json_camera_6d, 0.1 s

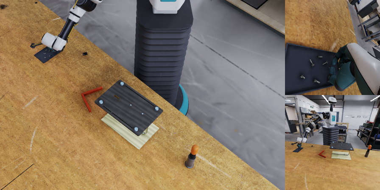R -581 -296 2255, 8 53 85, -32 -79 52, 0, tips 18 36 106, 19 58 108, 6 43 75, -10 40 66, -21 39 60. Base. Camera 1703, 5 -58 -81
{"arm": {"position": [-0.581, -0.296, 2.255], "rotation": [-0.944, 0.311, -0.107, -0.320, -0.790, 0.523], "gripper": 0.000, "thumb": [0.018, 0.036, 0.106], "index": [0.019, 0.058, 0.108], "middle": [0.006, 0.043, 0.075], "ring": [-0.010, 0.040, 0.066], "little": [-0.021, 0.039, 0.060]}, "base": [0.000, 0.000, 0.000]}

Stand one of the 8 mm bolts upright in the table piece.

{"arm": {"position": [-0.581, -0.293, 2.261], "rotation": [-0.946, 0.305, -0.114, -0.318, -0.792, 0.522], "gripper": 0.000, "thumb": [0.018, 0.036, 0.106], "index": [0.019, 0.058, 0.108], "middle": [0.006, 0.043, 0.075], "ring": [-0.010, 0.040, 0.067], "little": [-0.021, 0.039, 0.060]}, "base": [0.000, 0.000, 0.000]}
